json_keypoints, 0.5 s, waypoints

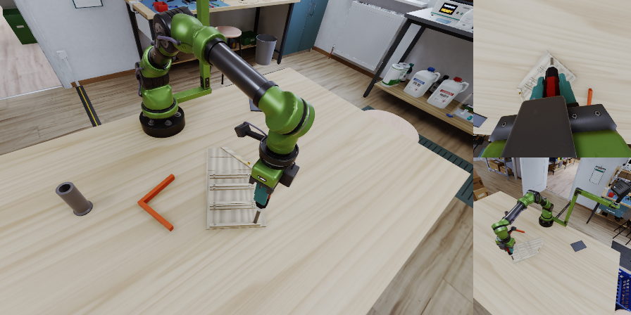R 545 33 171, 0 0 -100, 34 -94 0, 28. Camera 703 -203 584, -50 44 -74, 59 80 8
{"arm": {"points": [544.7, 32.1, 290.8, 536.4, 55.4, 170.9, 552.8, 9.8, 170.7]}}

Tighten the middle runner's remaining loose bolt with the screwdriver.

{"arm": {"points": [542.5, 36.9, 294.8, 539.2, 46.0, 174.8, 545.9, 27.2, 174.8]}}
